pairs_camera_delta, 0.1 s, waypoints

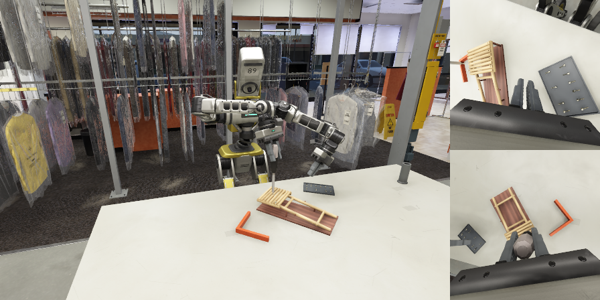R 206 30 1005, 27 96 3, -78 23 -58, 27. L 420 115 1209, -51 84 17, 72 31 61, 8. Base. Camera 630, -2 -94 -34

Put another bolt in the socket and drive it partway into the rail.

R: position x=-14 y=+17 z=-10 rotation rx=+0.4 ry=-0.1 rz=+0.5 grip=-27 | L: position x=+21 y=+21 z=+15 rotation rx=-5.8 ry=+28.9 rz=-9.6 grip=+1 | base forward=+0 left=+0 turn_left=+0.0
